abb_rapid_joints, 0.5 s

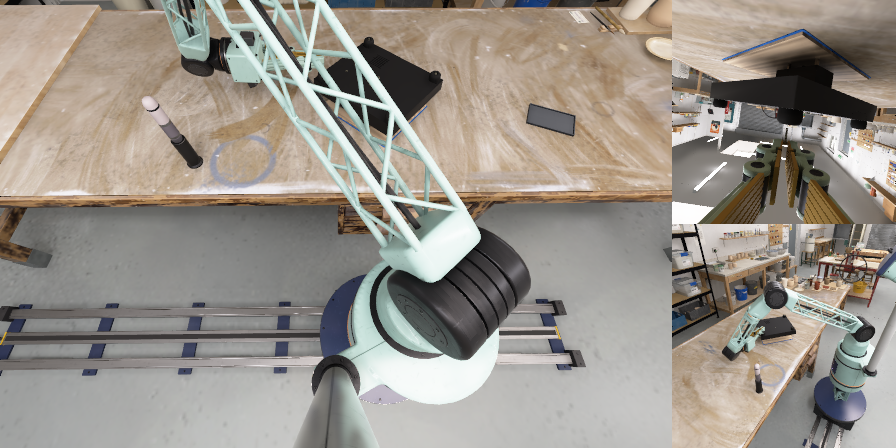R joints -14 61 87 -54 108 -26, 738 -97 162, -43 -90 -5, 90 -43 -1, 6. Torso joints 6. Base. Head -26 65. Camera 34 183 653, 38 -19 -91, -44 -90 0
MoveAbsJ [-13.6,60.8,86.6,-54.3,107.5,-26.5], vmax, fine, tool0;
g_MoveTo 6.3;
Set_torso [5.7];
Set_base [0.0,0.0,0.0];
Set_head [-26.0,65.0];

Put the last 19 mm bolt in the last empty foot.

MoveAbsJ [-13.5,62.1,85.5,-53.6,107.7,-26.1], vmax, fine, tool0;
g_MoveTo 6.9;
